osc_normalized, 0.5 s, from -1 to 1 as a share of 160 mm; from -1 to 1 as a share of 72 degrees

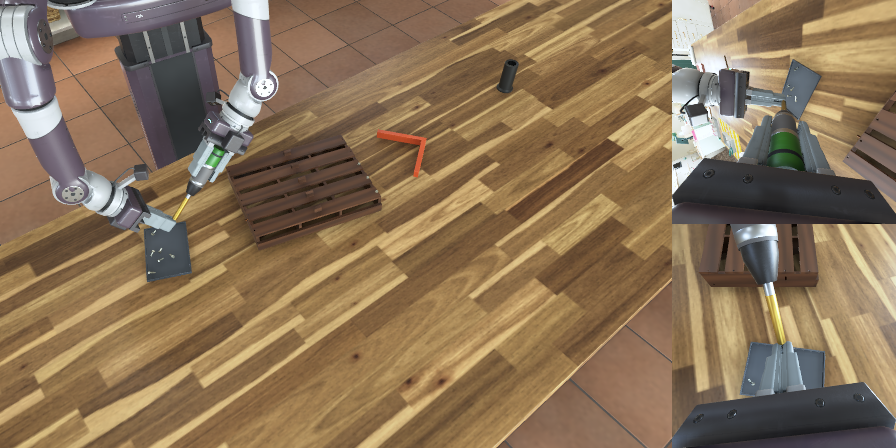R 410 -207 89, 12 61 -78, 99 -1 14, 2. L 396 -101 179, 9 -70 -71, 10 71 -69, 33. Base. Camera 1247 -292 1022, -54 33 -77, 51 86 1

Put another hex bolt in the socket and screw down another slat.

[0.000, 0.000, 0.000, 0.000, 0.000, 0.000, 1.00, -0.005, 0.021, 0.022, 0.000, 0.000, 0.000, 0.97, 0.000, 0.000, 0.000]
